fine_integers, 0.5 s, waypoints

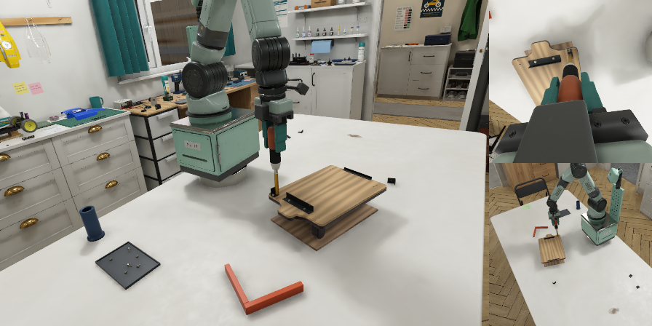R 333 -146 236, 0 1 -100, -95 31 0, 34. Camera 717 -763 517, -57 71 -41, 80 59 -8
33285,-14606,23603,-18422,25356,89,3435

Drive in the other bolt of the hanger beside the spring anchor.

33301,-14596,23026,-18472,25422,63,43
